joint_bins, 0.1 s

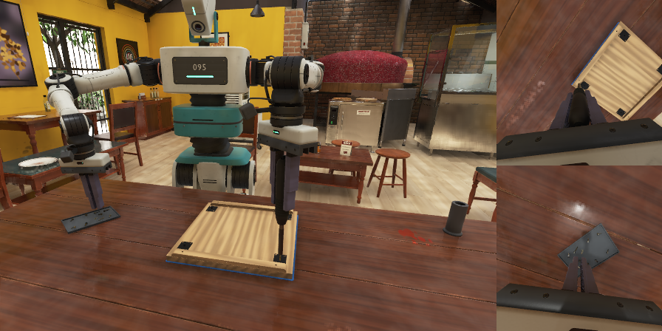R joints 74 51 -95 95 -97 76 40, 440 -271 50, -9 2 -100, 8 -100 -3, 7. L joints 87 28 -84 44 -95 91 -34, 629 309 186, 0 0 -100, -77 -64 -1, 30. Torso joints 391. Base. Camera 1166 294 440, -94 -11 -31, -11 99 1

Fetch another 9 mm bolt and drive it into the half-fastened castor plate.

127 128 128 127 127 127 127 17 128 128 128 128 128 128 128 2 128 128 128 128
